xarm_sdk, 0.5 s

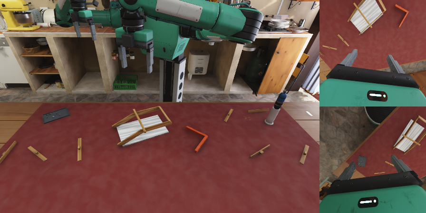R 443 -233 463, 0 0 -100, 0 100 0, 110. L 607 227 460, 0 1 -100, -10 99 0, 92. Base. Camera 1039 583 700, -69 -41 -60, -52 85 1
right.set_servo_cartesian([443.0, -233.0, 463.1, 180.0, -0.2, -179.9])
right.set_gripper_position(850)
left.set_servo_cartesian([607.2, 226.8, 460.1, 179.7, 0.3, -174.0])
left.set_gripper_position(713)
base.move(0.0, 0.0, 0.0)

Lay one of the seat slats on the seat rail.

right.set_servo_cartesian([443.6, -232.5, 463.5, 180.0, -0.3, -179.9])
left.set_servo_cartesian([553.9, 311.7, 395.7, 180.2, 0.2, -164.4])
left.set_gripper_position(624)
